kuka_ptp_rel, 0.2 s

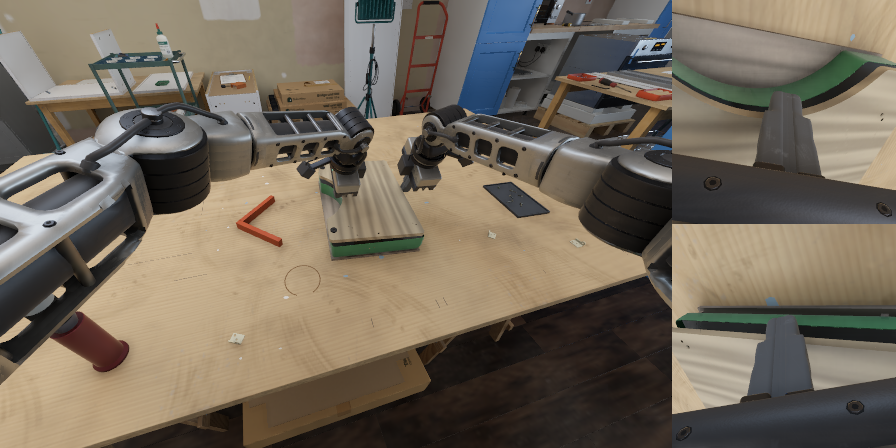R joints 86 15 -93 45 -97 59 109, 687 -133 69, 42 11 -90, -88 -20 -43, 0. L joints 91 -1 -106 46 -103 68 157, 648 37 72, 42 13 -90, 87 22 44, 0. Torso joints 318. Base. Head 4 42. Camera 124 6 438, 74 5 -67, 7 -100 0

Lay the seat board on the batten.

R: PTP_REL {A1 -0.18, A2 -0.72, A3 0.54, A4 -1.87, A5 1.07, A6 0.75, A7 -1.73}
L: PTP_REL {A1 -0.25, A2 -0.70, A3 0.37, A4 -1.77, A5 0.75, A6 0.61, A7 -1.38}
